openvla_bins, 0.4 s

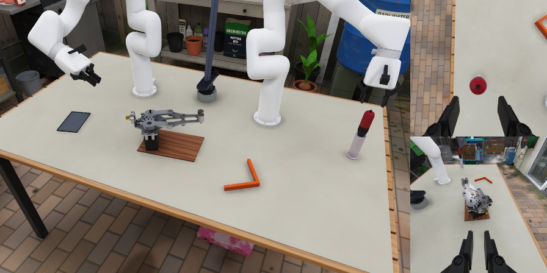R -444 -229 1249, 78 61 10, -37 59 -72, 18. L 615 -136 1151, -14 94 32, -92 -24 30, 62. Camera 881, 0 -77 -64

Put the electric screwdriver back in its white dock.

done
